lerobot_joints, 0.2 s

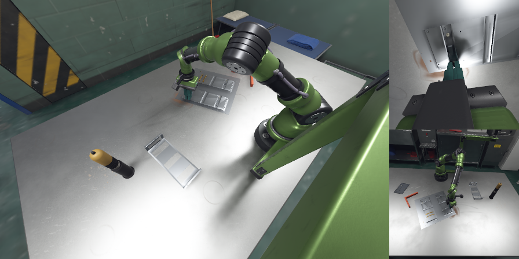R joints -54 53 -54 94 29 68 29, 444 135 27, 1 -2 -100, -89 -45 0, 5. Camera 31 455 531, 39 -35 -85, -66 -75 0
{"j1.pos": -53.7, "j2.pos": 53.1, "j3.pos": -53.7, "j4.pos": 93.9, "j5.pos": 28.8, "j6.pos": 68.3, "j7.pos": 29.2, "grip.pos": 5}

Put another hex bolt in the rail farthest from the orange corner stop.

{"j1.pos": -53.7, "j2.pos": 53.2, "j3.pos": -53.6, "j4.pos": 94.0, "j5.pos": 28.9, "j6.pos": 68.1, "j7.pos": 29.2, "grip.pos": 20}
